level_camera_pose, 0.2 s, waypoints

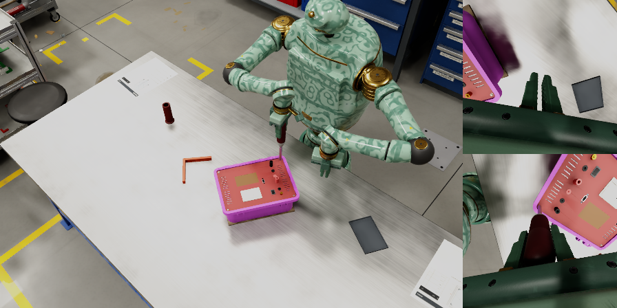R 125 1241 1152, 0 100 -1, -54 -1 -84, 35. L 287 1350 1020, 0 100 0, 94 0 -34, 8. Base. Camera 1521, -4 76 64, 100 6 0
R531810538500600499446499416035 L572838505500600500594500466008 B500500500

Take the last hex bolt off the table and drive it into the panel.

R531811538500600499446499416022 L572838505500600500594500466009
